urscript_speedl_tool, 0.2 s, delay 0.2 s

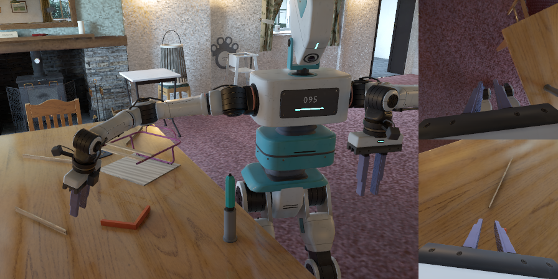R -425 597 1009, -30 94 19, 27 -11 96, 34. L 427 488 897, 0 100 0, -99 0 -15, 30. Base. Camera 1477, -1 35 94, 100 2 0

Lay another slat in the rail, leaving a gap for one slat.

speedl(in_tool([0.172, 0.026, 0.139, -0.02, 0.22, 0.58]), a=5) # right
rq_move(192) # right
speedl(in_tool([0.000, 0.000, 0.000, 0.00, 0.00, 0.00]), a=5) # left
rq_move(196) # left
set_base([0.000, 0.000, 0.00])
